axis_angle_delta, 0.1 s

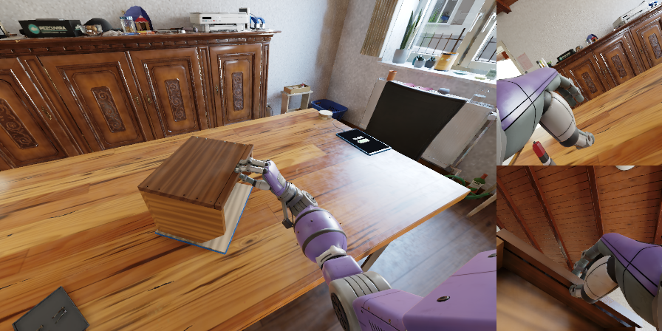R 575 -203 203, 67 75 0, -3 3 100, 9, tips 15 33 124, 24 58 125, 5 57 125, -10 43 55. L 539 351 303, 51 -13 -85, -86 0 -52, 56, tips 15 -11 124, 24 -82 125, 7 -82 125, -10 -40 67. Base. Head -25 38. Camera 164 -37 567, 72 -34 -61, -43 -90 0

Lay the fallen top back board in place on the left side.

right position: 0.1 0.1 -0.2; rotation: 0.33 -0.12 0.94 0.9; gripper: 0.0; thumb: 0.1 1.6 -0.5; index: -0.1 -0.6 -0.2; middle: 0.1 -0.8 -0.3; ring: 0.0 0.0 0.0
left position: 0.0 0.0 0.0; gripper: 5.6; thumb: 0.0 0.1 0.0; index: 0.0 0.0 0.0; middle: 0.0 -0.1 0.1; ring: 0.0 0.0 0.0
base: 0.0 0.0 0.0
head: -0.1 0.0
